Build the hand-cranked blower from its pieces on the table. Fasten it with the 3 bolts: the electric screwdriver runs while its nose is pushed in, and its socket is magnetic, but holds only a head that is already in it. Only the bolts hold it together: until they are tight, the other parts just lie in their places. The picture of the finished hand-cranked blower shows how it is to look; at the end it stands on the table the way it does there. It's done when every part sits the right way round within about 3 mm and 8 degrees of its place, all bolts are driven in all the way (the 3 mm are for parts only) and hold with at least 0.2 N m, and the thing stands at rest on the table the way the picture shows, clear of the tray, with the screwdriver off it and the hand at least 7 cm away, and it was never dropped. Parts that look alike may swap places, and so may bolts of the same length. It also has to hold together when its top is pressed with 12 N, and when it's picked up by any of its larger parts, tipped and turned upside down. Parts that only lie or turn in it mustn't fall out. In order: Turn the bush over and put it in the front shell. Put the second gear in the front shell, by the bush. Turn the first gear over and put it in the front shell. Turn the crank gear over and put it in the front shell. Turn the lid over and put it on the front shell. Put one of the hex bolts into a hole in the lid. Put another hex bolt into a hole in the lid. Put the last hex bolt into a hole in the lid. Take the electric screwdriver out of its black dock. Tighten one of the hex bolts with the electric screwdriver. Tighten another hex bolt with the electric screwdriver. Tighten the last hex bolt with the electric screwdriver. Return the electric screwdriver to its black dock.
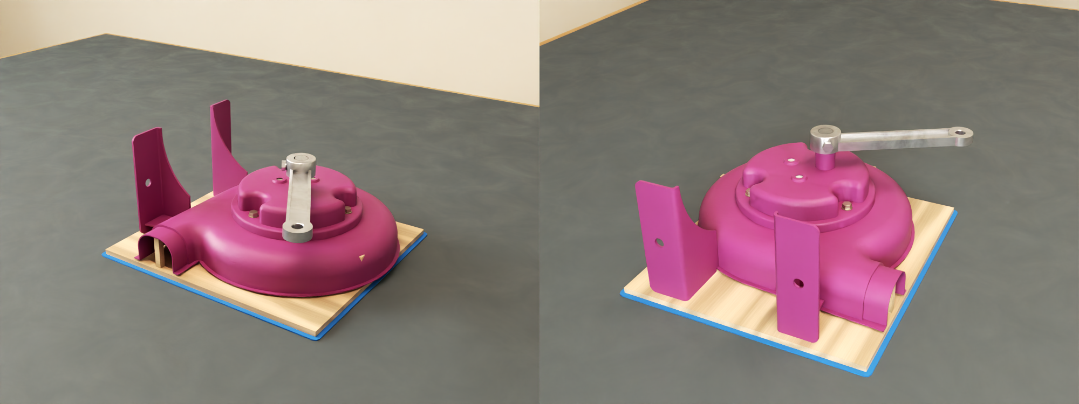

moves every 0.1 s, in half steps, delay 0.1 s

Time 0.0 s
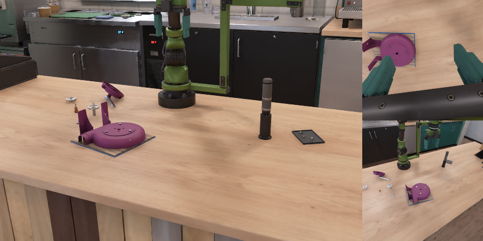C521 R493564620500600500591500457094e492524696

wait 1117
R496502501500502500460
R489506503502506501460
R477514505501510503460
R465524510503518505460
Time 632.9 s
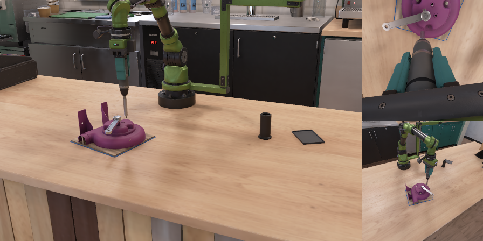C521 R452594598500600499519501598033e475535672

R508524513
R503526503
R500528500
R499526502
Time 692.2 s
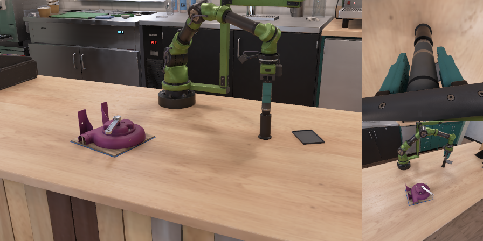C521 R574619606500600500519500598052e519548659

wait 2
R501498503
R502492501
R500480500
R500470500
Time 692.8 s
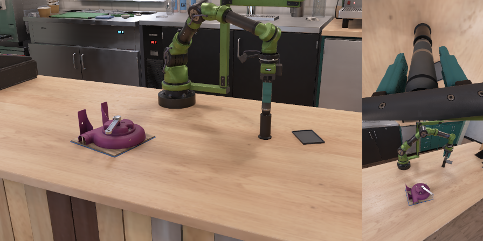C521 R574618606500600500519500598052e519548659

R502460501
R504450501
R502444501
R502444501
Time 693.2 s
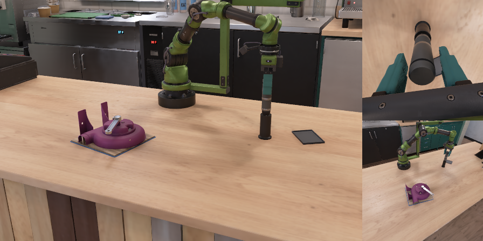C521 R574610607500600500519500598052e519547661

R501452498
R501464498
R498476499
R499486502
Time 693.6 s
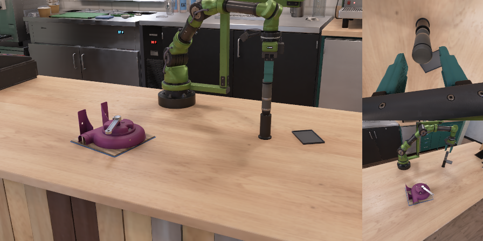C521 R574599606500600500519500598052e520546662

hold
hold
hold
hold
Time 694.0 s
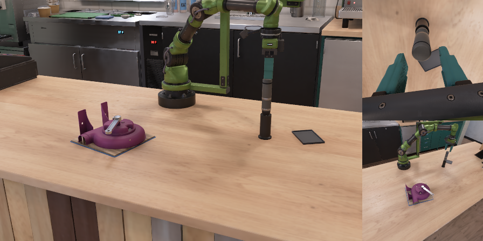C521 R574598607500600500519500598052e521546662

hold
hold
hold
hold
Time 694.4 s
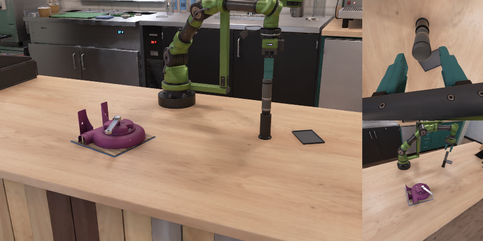C521 R574598607500600500519500598052e521546662

hold
hold
hold
hold
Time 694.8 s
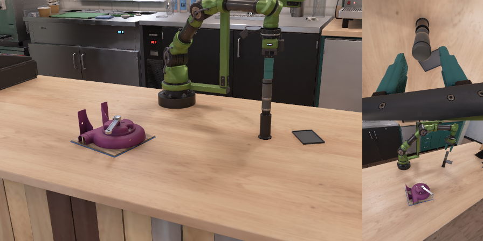C521 R574598607500600500519500598052e521546662

done
